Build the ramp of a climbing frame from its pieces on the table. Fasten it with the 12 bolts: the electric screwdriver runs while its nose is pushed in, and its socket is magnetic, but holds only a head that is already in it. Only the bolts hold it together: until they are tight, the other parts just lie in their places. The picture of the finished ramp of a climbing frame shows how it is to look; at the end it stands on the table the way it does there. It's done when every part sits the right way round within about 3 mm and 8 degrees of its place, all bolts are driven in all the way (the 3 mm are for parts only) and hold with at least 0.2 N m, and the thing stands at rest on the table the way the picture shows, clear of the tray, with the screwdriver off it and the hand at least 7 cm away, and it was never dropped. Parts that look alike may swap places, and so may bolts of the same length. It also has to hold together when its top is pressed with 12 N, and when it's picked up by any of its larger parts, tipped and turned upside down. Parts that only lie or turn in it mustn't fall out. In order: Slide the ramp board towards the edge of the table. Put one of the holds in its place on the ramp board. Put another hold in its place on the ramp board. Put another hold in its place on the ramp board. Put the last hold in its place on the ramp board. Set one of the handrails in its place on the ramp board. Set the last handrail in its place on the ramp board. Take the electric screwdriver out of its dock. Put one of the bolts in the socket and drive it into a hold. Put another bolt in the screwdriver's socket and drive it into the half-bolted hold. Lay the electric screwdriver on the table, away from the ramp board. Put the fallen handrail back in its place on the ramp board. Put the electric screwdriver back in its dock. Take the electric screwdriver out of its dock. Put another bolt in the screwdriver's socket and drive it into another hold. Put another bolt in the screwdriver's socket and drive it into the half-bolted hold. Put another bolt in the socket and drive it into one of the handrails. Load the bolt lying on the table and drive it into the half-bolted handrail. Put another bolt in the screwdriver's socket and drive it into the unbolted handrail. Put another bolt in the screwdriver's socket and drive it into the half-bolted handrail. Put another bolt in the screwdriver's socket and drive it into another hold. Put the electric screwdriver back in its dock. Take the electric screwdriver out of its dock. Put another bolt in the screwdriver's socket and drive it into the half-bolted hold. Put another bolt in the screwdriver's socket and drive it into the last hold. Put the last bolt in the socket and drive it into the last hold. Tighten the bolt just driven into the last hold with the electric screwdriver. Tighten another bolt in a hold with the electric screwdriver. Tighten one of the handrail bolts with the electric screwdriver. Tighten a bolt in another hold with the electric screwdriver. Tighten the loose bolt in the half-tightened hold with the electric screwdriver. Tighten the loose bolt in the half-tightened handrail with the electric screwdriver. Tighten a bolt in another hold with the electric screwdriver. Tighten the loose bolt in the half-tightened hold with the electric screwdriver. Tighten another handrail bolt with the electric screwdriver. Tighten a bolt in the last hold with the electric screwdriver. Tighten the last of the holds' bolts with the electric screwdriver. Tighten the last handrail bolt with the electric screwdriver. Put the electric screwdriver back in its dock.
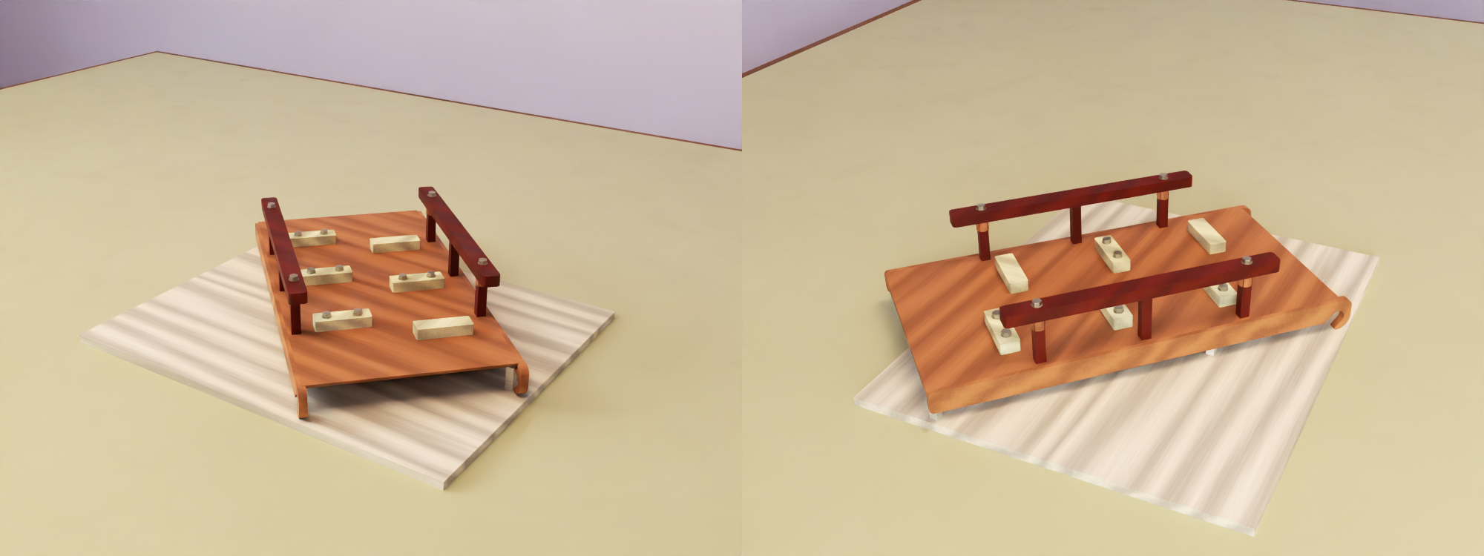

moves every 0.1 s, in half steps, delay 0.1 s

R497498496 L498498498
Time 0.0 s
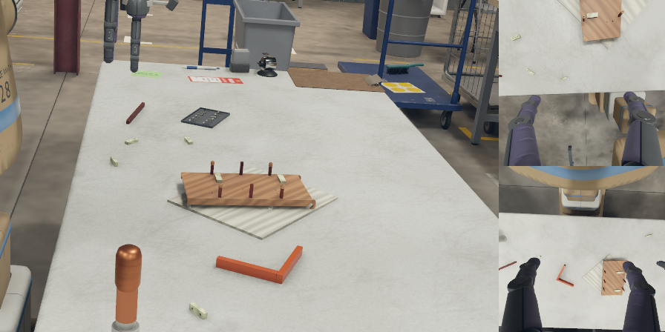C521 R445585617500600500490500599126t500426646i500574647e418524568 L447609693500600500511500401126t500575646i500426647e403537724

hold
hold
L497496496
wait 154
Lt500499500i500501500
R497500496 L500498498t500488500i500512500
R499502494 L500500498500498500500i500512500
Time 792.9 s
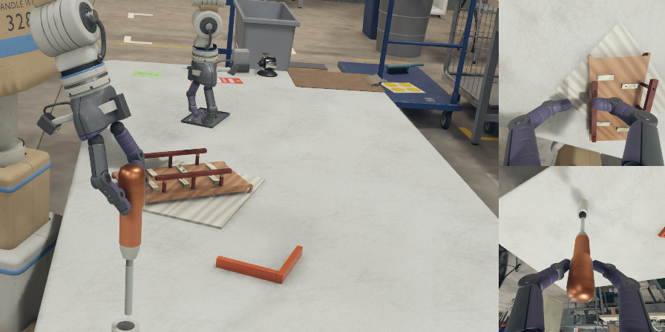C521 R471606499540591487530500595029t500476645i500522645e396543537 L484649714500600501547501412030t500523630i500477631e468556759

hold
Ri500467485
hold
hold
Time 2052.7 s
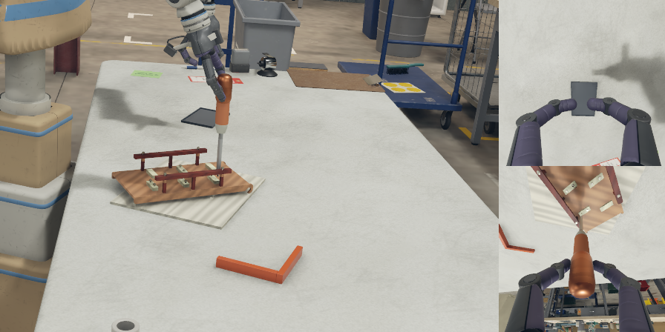C521 R497621682543590496514498599029t500477645i500522645e424545654 L479638795501600500404501526013t500515630i500485631e464555843

hold
hold
hold
hold
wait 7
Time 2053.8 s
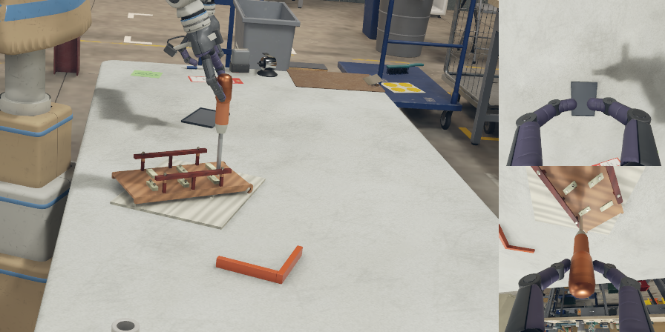C521 R497621682543590496514498599029t500477645i500522645e424545654 L479638795501600500404501526013t500515630i500485631e464555843

hold
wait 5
R496498501
R494500501
R492500501
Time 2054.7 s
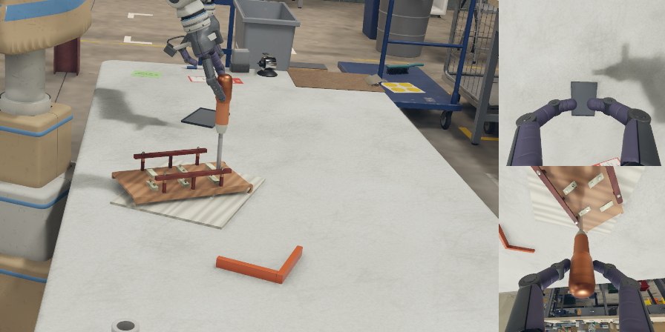C521 R497621682543590496514498599029t500477645i500522645e424545654 L479638795501600500404501526013t500515630i500485631e464555843

R490500502
R490500502
R492500500
R494500499
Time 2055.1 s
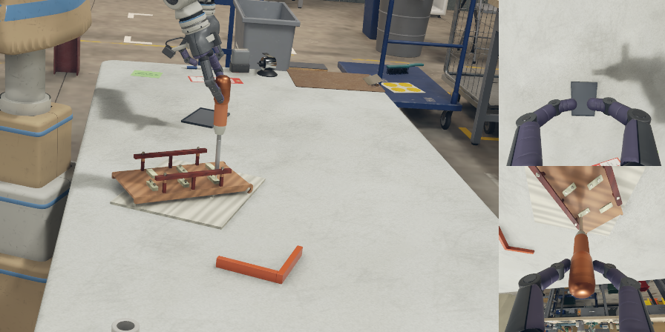C521 R496622683543590496514498599029t500477645i500522645e424545654 L479638795501600500404501526013t500515630i500485631e464555843

hold
R496500501
hold
R496498499
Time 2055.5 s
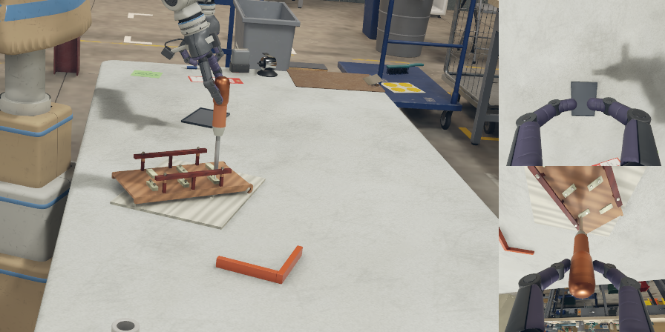C521 R495623683543590496514498599029t500477645i500522645e424546654 L479638795501600500404501526013t500515630i500485631e464555843

R496498499
hold
hold
R496498499
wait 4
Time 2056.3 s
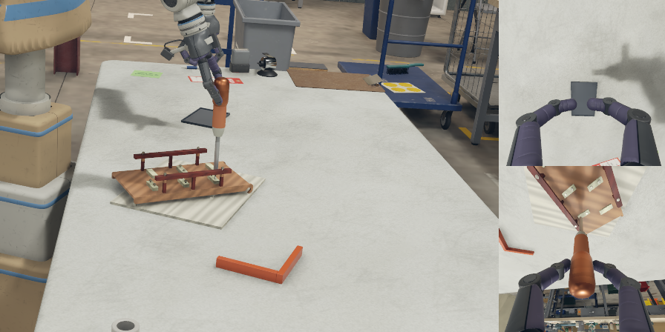C521 R495623683543590496514498599029t500477645i500522645e424546653 L479638795501600500404501526013t500515630i500485631e464555842

hold
hold
hold
hold
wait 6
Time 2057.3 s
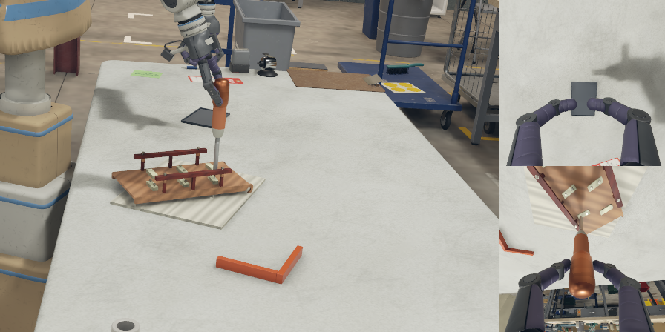C521 R495624683543590496514498599029t500477645i500522645e424546653 L479638795501600500404501526013t500515630i500485631e464555842

hold
hold
hold
hold
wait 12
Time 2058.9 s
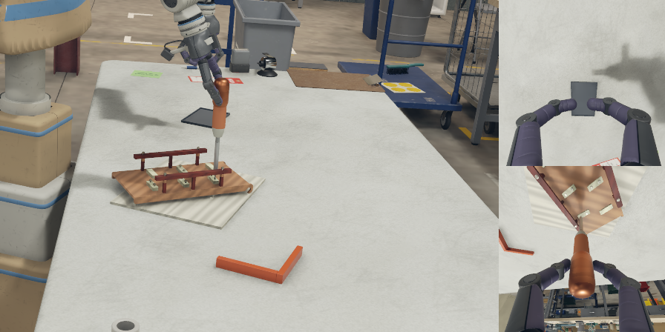C521 R495624683543590496514498599029t500477645i500522645e424546653 L479638795501600500404501526013t500515630i500485631e464555843

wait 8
R496502499
R496510499
R496514499
R496508499
hold
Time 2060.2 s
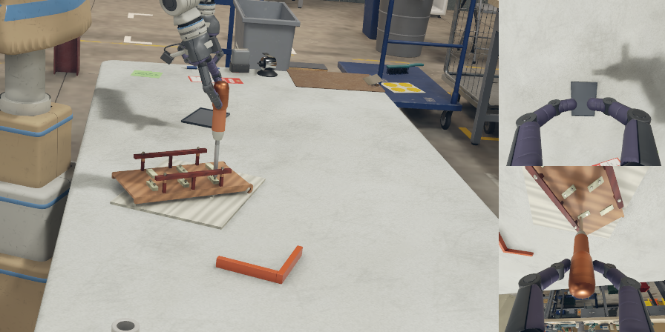C521 R495626683543590496514498599029t500477645i500522645e424548653 L479638795501600500404501526013t500515630i500485631e464555843

hold
R495502497500500500500
hold
hold
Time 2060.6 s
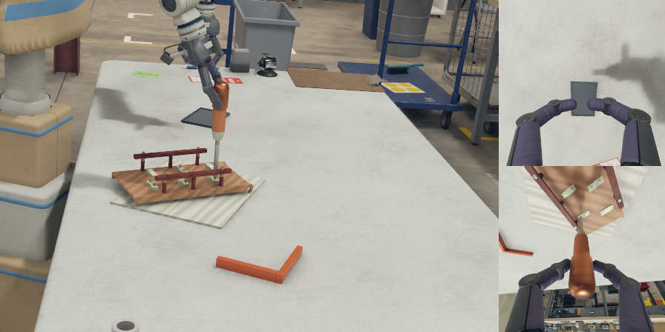C521 R495626683543590496514498599029t500477645i500522645e424548653 L479638795501600500404501526013t500515630i500485631e464555842

hold
R496498499
R498494498
R498492498
R500494500
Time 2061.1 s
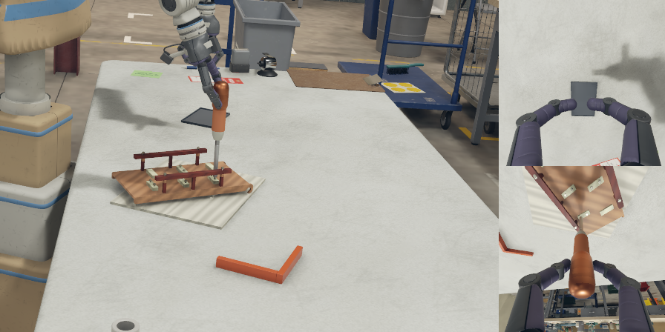C521 R495626683543590496514498599029t500477645i500522645e424548653 L479638795501600500404501526013t500515630i500485631e464555842

hold
hold
R496496501
R496498499
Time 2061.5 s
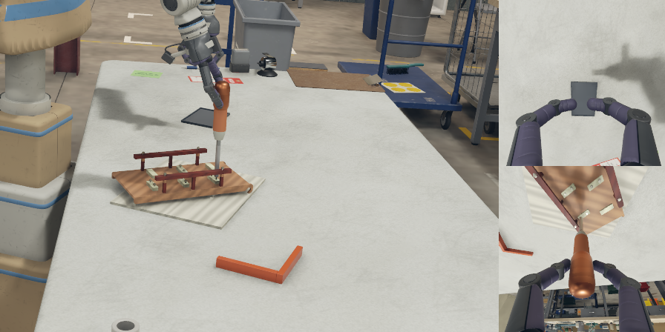C521 R495625683543590496514498599029t500477645i500522645e425547654 L479638795501600500404501526013t500515630i500485631e464555843

hold
R495500497
hold
hold
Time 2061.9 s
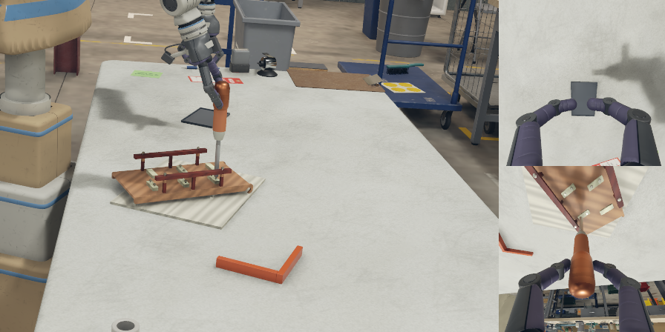C521 R495626683543590496514498599029t500477645i500522645e425548653 L479638795501600500404501526013t500515630i500485631e464555843

hold
hold
hold
hold
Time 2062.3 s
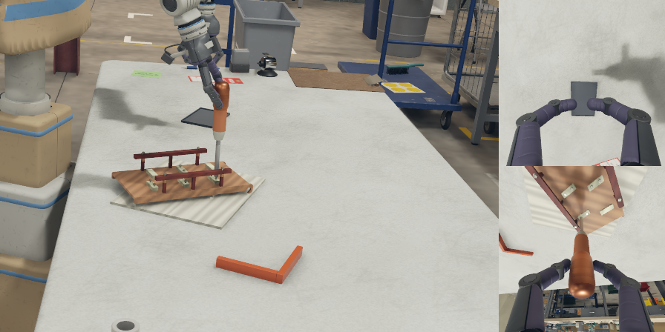C521 R495626683543590496514498599029t500477645i500522645e424548653 L479638795501600500404501526013t500515630i500485631e464555842

hold
hold
hold
hold
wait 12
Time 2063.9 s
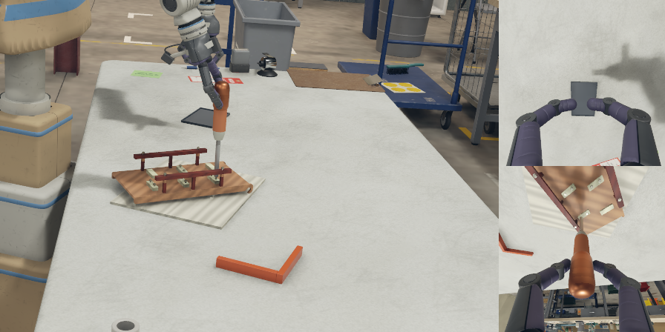C521 R495626683543590496514498599029t500477645i500522645e424548653 L479638795501600500404501526013t500515630i500485631e464555842

hold
hold
hold
hold
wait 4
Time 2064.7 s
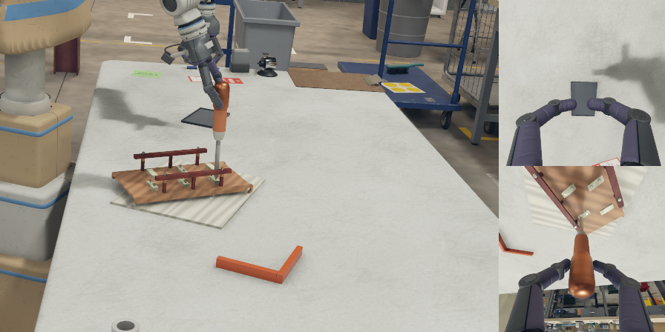C521 R495626683543590496514498599029t500477645i500522645e424548653 L479638795501600500404501526013t500515630i500485631e464555842

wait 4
R498496498
R496492499
Rt500523490
R496494499
hold
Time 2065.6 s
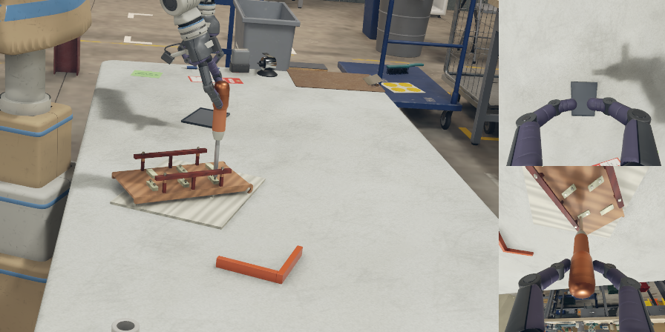C521 R495625683543590496514498599029t500477645i500522645e424547653 L479638795501600500404501526013t500515630i500485631e464555842

R496496499
R496498499
hold
R496498501
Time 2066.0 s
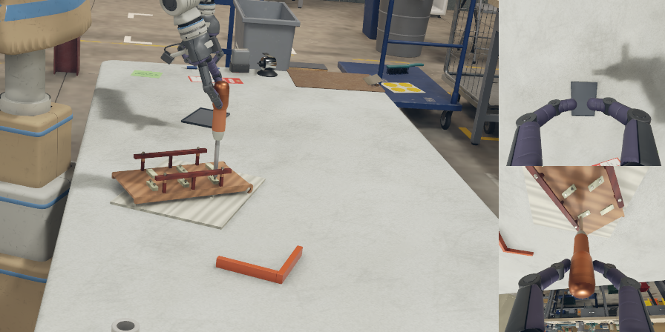C521 R495626683543590496514498599029t500477645i500522645e424548653 L479638795501600500404501526013t500515630i500485631e464555843

hold
hold
R498498498
hold
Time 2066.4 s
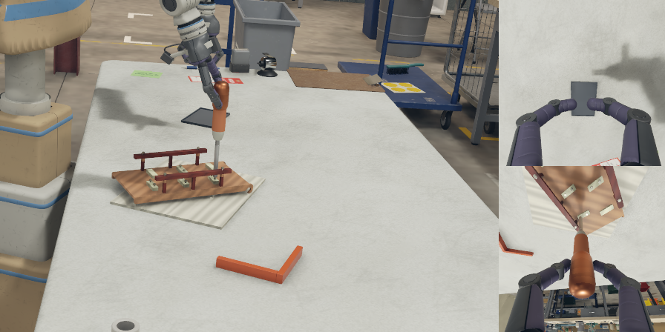C521 R495626683543590496514498599029t500477645i500522645e424548653 L479638795501600500404501526013t500515630i500485631e464555843

hold
hold
hold
hold
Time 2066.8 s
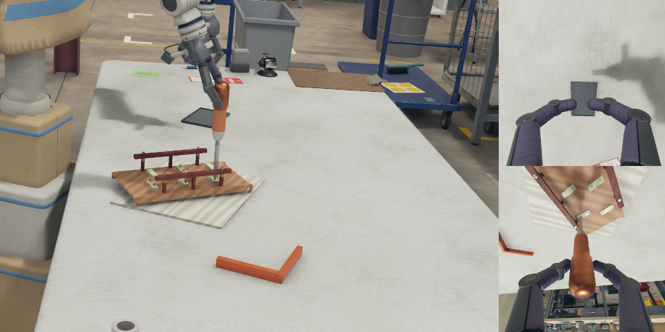C521 R495626683543590496514498599029t500477645i500522645e424548653 L479638795501600500404501526013t500515630i500485631e464555842

hold
hold
hold
hold
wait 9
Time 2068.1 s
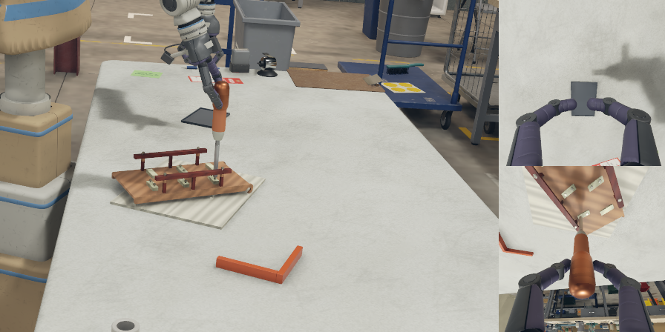C521 R495626683543590496514498599029t500477645i500522645e424548653 L479638795501600500404501526013t500515630i500485631e464555842

hold
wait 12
R496496499
R498494498
R500492500
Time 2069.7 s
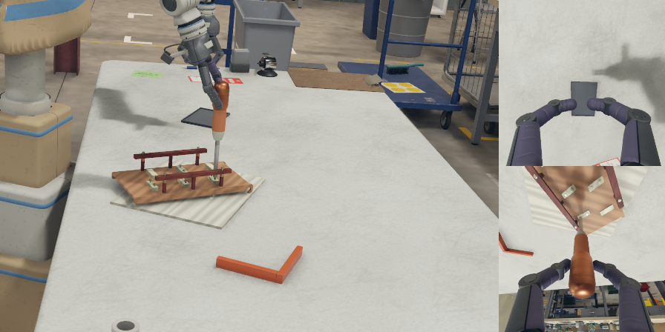C521 R495626683543590496514498599029t500477645i500522645e424548653 L479638795501600500404501526013t500515630i500485631e464555842

hold
R498494500
hold
R496498499
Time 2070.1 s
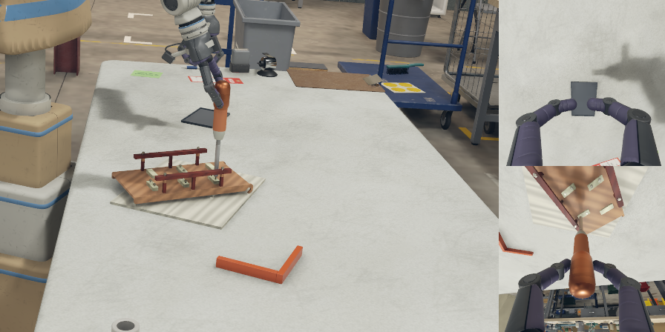C521 R496625683543590496514498599029t500477645i500522645e425547654 L479638795501600500404501526013t500515630i500485631e464555843

R496500501
hold
R498498498
hold
